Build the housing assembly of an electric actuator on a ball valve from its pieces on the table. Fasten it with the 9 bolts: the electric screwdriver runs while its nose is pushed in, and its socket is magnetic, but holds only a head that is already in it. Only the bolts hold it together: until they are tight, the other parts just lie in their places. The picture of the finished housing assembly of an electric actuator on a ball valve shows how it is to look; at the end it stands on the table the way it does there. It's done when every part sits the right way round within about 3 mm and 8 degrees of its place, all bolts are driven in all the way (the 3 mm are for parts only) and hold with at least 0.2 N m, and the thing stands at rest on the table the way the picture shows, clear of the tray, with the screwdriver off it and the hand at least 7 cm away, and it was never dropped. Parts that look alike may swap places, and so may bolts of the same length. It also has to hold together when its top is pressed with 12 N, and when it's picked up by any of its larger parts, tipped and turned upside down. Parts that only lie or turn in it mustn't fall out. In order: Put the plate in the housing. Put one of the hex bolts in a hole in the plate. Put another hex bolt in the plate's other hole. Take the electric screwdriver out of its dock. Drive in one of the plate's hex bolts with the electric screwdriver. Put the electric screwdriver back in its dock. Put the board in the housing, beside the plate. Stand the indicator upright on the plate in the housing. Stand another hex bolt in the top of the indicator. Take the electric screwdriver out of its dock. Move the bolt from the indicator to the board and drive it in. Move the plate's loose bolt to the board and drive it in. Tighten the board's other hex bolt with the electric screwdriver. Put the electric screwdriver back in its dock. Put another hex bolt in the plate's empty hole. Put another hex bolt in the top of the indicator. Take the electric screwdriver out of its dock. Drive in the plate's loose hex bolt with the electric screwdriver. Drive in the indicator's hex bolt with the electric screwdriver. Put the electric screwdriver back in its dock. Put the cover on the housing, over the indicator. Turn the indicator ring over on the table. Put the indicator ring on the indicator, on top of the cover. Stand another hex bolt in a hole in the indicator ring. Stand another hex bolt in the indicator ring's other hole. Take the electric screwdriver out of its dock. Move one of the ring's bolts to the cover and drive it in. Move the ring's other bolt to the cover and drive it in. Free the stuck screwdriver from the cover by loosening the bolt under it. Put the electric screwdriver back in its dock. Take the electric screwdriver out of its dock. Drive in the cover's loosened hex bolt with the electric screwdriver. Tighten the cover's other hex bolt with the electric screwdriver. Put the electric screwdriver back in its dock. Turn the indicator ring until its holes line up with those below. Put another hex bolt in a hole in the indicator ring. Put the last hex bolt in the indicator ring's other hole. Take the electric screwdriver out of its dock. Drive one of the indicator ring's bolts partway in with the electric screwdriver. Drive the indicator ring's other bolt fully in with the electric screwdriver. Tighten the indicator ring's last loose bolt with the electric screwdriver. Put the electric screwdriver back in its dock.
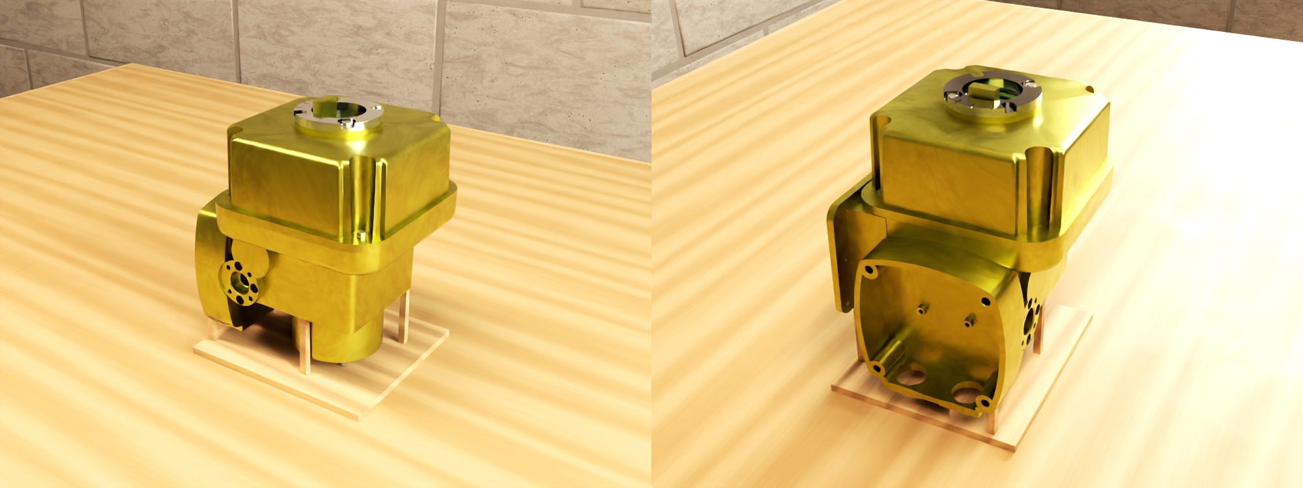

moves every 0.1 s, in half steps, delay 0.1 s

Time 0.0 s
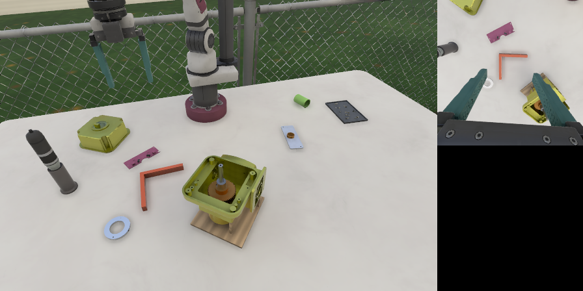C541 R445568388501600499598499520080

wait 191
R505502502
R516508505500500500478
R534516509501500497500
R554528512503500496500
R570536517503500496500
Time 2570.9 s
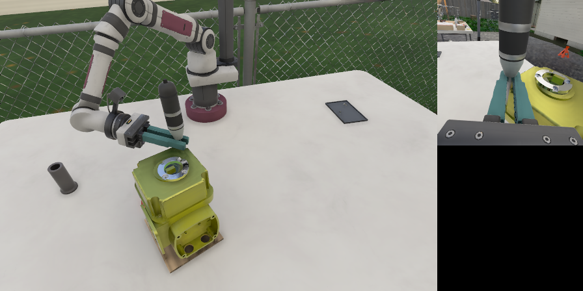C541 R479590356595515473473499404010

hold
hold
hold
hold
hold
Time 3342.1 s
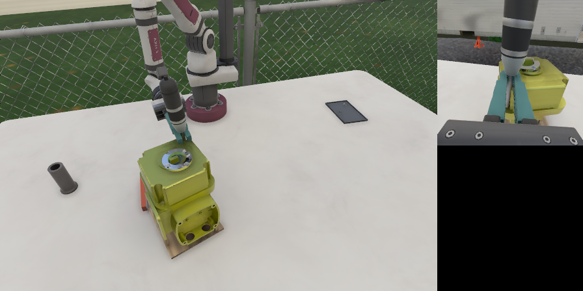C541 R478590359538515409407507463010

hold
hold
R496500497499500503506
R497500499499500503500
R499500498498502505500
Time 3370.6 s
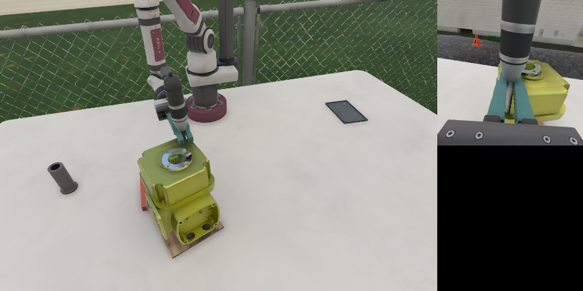C541 R479589358537515408407502463010

hold
hold
hold
hold
hold
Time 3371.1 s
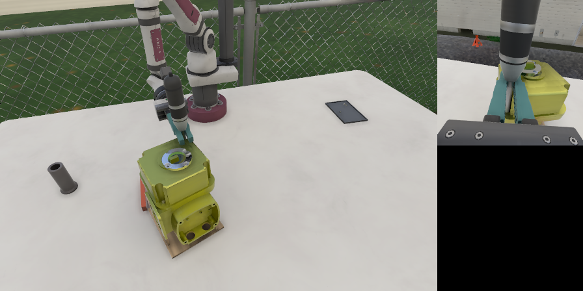C541 R479589358537515408407502463010

hold
hold
hold
hold
hold
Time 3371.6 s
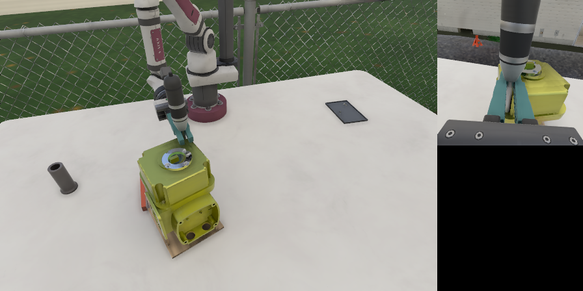C541 R479589358537515408407502463010

hold
hold
hold
hold
hold
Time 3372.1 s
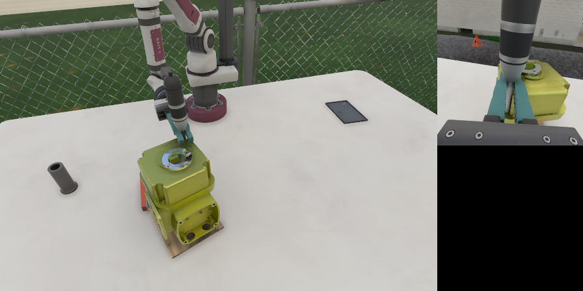C541 R479589358537515408407502463010

R499500498499500503515
R499502498499500503510
hold
hold
hold
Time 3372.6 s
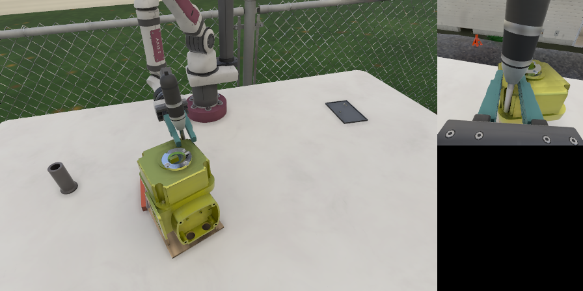C541 R479590357537515408407501463020

hold
hold
hold
hold
hold
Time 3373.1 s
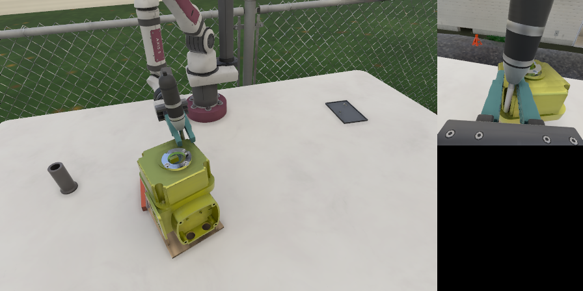C541 R479590357537515408407501463020

hold
hold
hold
hold
hold
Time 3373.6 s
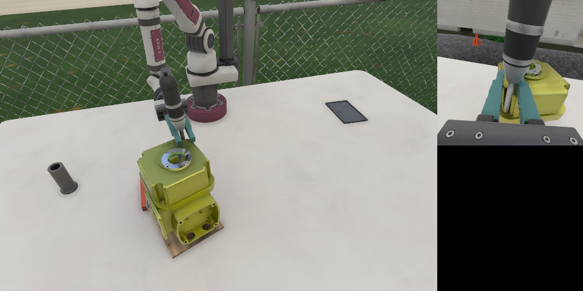C541 R479590357537515408407501463020

hold
hold
hold
hold
hold
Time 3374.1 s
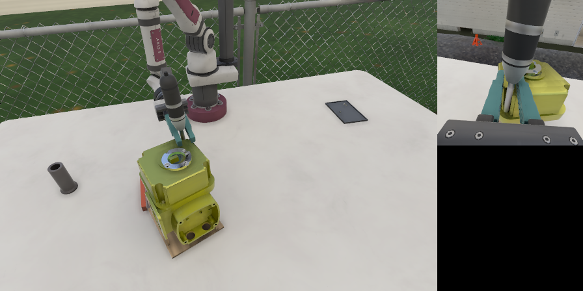C541 R479590357537515408407501463020

hold
hold
hold
hold
hold
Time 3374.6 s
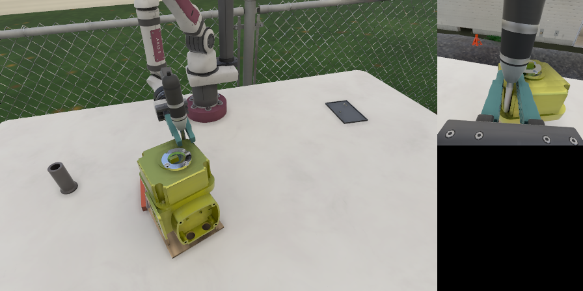C541 R479590357537515408407501463020

hold
hold
hold
hold
hold
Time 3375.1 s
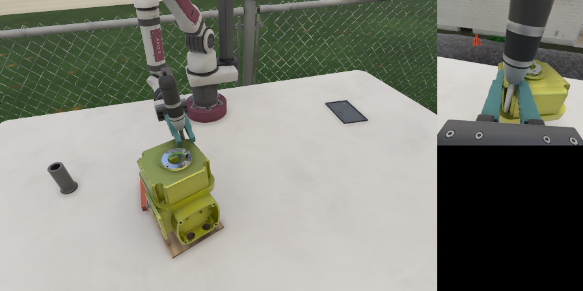C541 R479590357537515408407501463020

hold
hold
hold
hold
hold
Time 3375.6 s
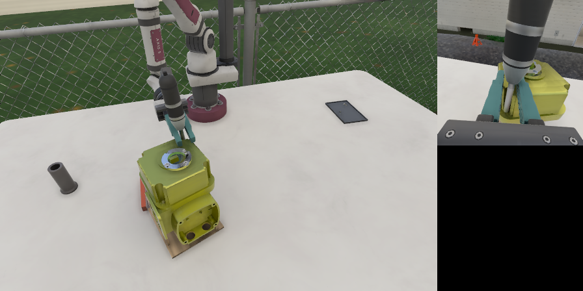C541 R479590357537515408407501463020

hold
hold
hold
hold
hold
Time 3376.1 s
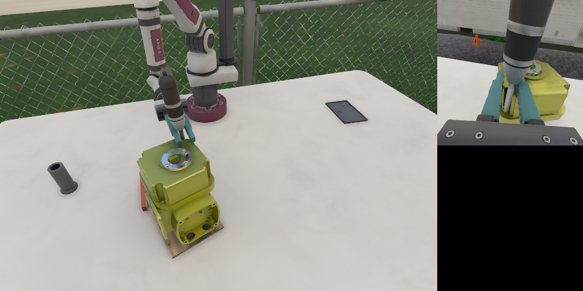C541 R479590357537515408407501463020

hold
hold
hold
hold
hold
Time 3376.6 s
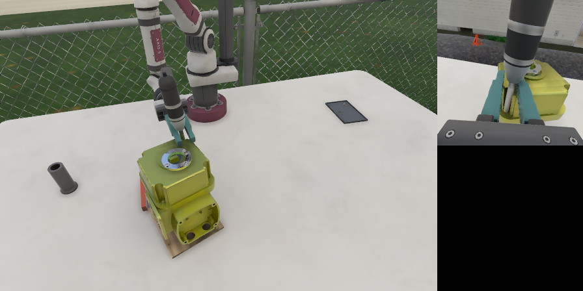C541 R479590357537515408407501463020

hold
hold
hold
hold
hold
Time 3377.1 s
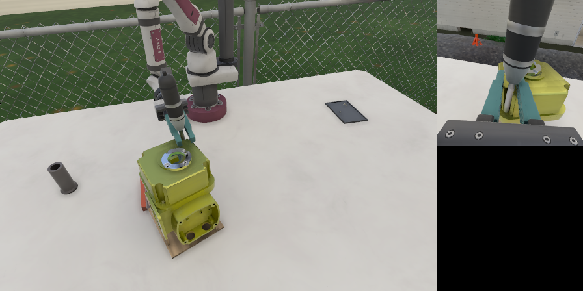C541 R479590357537515408407501463020

hold
hold
hold
hold
hold
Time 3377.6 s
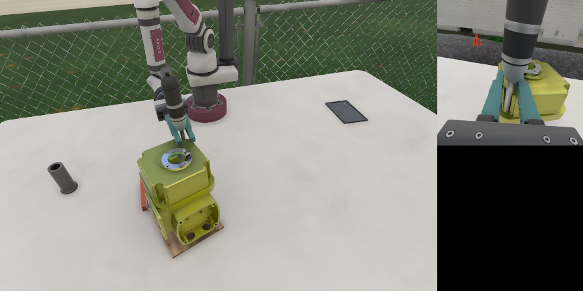C541 R479590357537515408407501463020

hold
hold
hold
hold
hold
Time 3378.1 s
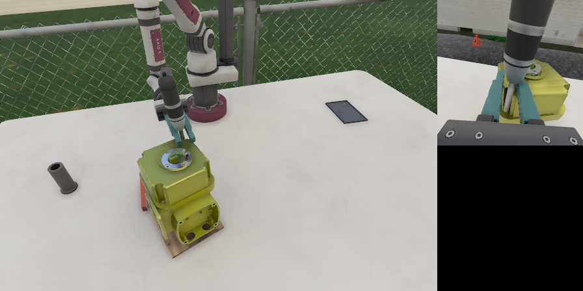C541 R479590357537515408407501463020

hold
hold
hold
hold
hold
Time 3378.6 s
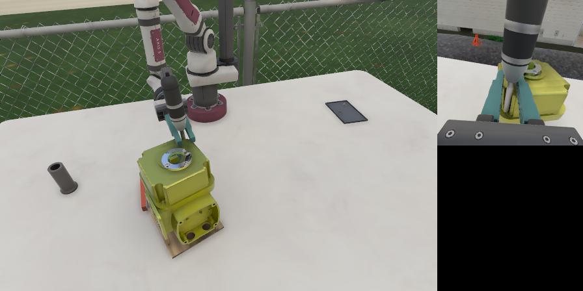C541 R479590357537515408407501463020

hold
hold
hold
hold
hold
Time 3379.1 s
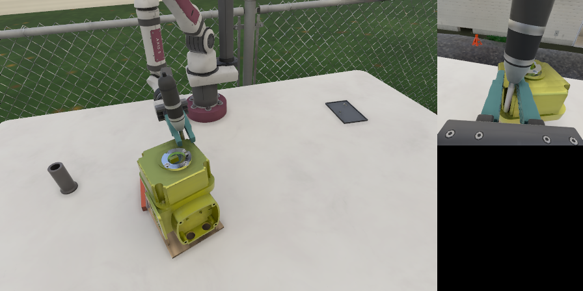C541 R479590357537515408407501463020

R500500500500500500504
hold
R499500503501496497497
R499498507502484495500
R498498513502470495500
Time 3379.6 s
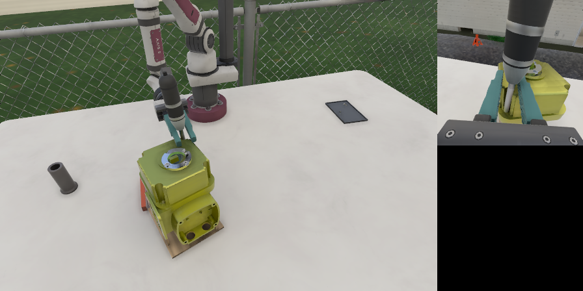C541 R479589358539515409408502461021

R497500515501464497500
R497502515500462500500
R497500515499462503500
R497500515499464503500
R499498512499464503500
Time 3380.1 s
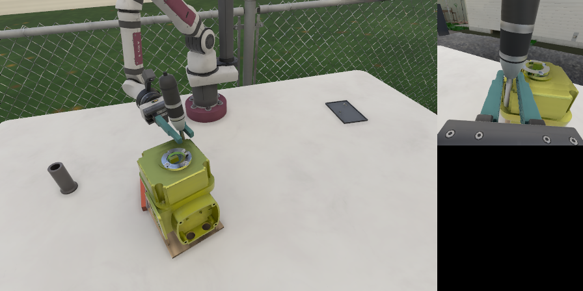C541 R478589362566515427425503433021

R503498505498464501500
R502500504498464501500
R502502504498462501500
R502500504498464501500
R505500504498464501500
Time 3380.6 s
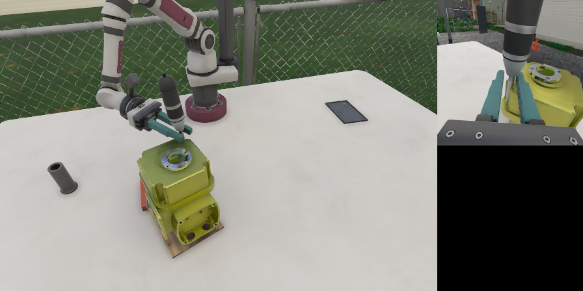C541 R479589363587515453452501412021

R503500505498464501500
R502502504498464501500
R502502504497464499500
R502500504497470499500
R499500503498482501500
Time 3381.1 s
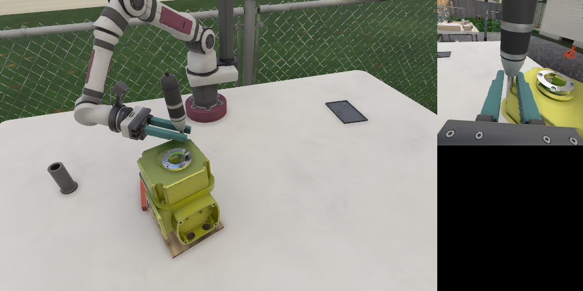C541 R479589364597515483483499401021

hold
hold
R502500499499502498479
hold
R500500500
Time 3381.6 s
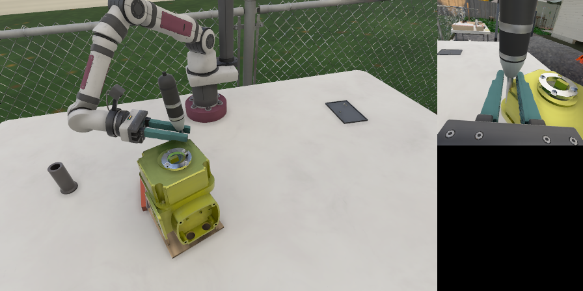C541 R480589364598515488488499401012

hold
hold
hold
R500500500500504500500
R499500498501516502500
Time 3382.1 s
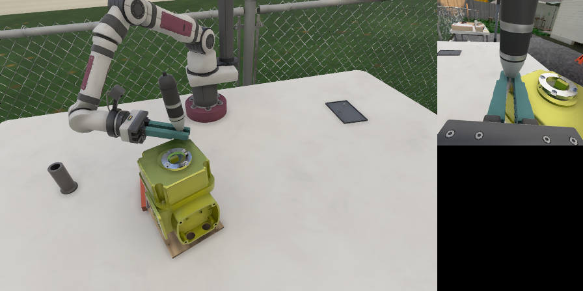C541 R480589364598515487487498401009

R499500498501526502500
R497498499500530500500
R497498499500532500500
R497498499501532502500
R497498499502530499500
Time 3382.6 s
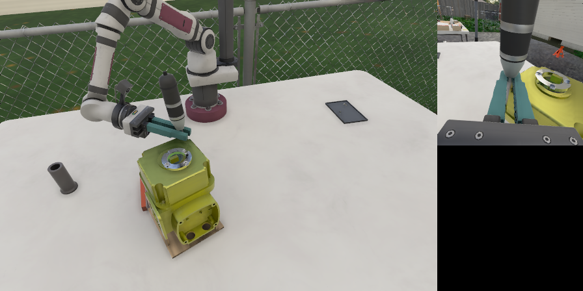C541 R479589364591515462462498407009

R497498499502530499500
R497498499500532500500
R497498499501532502500
R497498499502530499500
R496498500502532499500
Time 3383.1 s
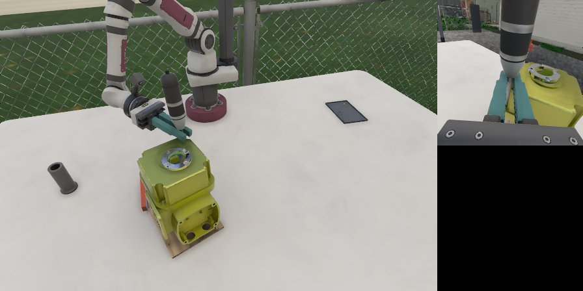C541 R479589363576515437437498423010

R497498499500532500500
R497498499500530500500
R496498500500530500500
R496498500502532499500
R496498500503528501500
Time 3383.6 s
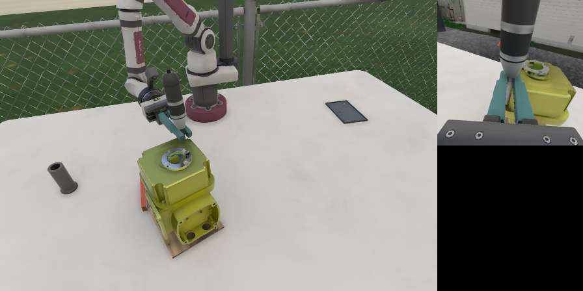C541 R478589362555514418417499445010

R498500501500516500500
R498498501500504500514
R499500503500500500512
hold
hold
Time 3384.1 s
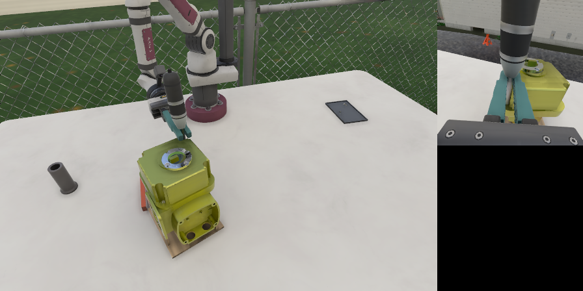C541 R478590362546515413412500453018

hold
hold
hold
hold
hold
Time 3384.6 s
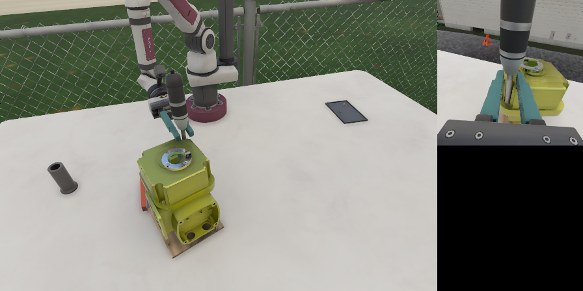C541 R478589362546515412412499453021

hold
hold
hold
hold
hold
